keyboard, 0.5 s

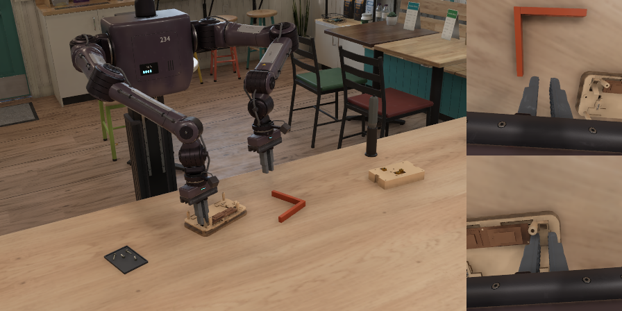R -139 861 1455, 7 99 -9, -71 -1 -71, 10. L 69 772 1607, 7 99 -8, -71 0 -71, 14. Base. Camera 1662, -2 41 91, 100 5 0

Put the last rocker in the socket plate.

R> r3 s1 x10
